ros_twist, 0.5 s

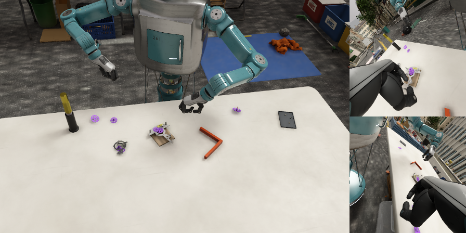R 391 -213 897, 0 1 -100, 25 97 1, 3, tips 18 34 106, 18 60 108, 7 43 74. L 501 234 900, 0 1 -100, -25 97 1, 9, tips 18 -30 106, 18 -65 108, 6 -43 74. Base. Camera 1448 387 1876, -67 -16 -72, -27 96 4

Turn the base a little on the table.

right_twist: {linear: {x: 0.000, y: 0.000, z: 0.000}, angular: {x: 0.00, y: 0.00, z: 0.00}}
right_gripper: {position: 0.003}
right_thumb: {thumb_x: 0.000, thumb_y: 0.000, thumb_z: 0.000}
right_index: {index_x: 0.000, index_y: 0.000, index_z: 0.000}
right_middle: {middle_x: 0.000, middle_y: 0.000, middle_z: 0.000}
left_twist: {linear: {x: 0.000, y: 0.000, z: 0.000}, angular: {x: 0.00, y: 0.00, z: 0.00}}
left_gripper: {position: 0.009}
left_thumb: {thumb_x: 0.000, thumb_y: 0.000, thumb_z: 0.000}
left_index: {index_x: 0.000, index_y: 0.000, index_z: 0.000}
left_middle: {middle_x: 0.000, middle_y: 0.000, middle_z: 0.000}
cmd_vel: {linear: {x: -0.001, y: 0.022}, angular: {z: -0.096}}
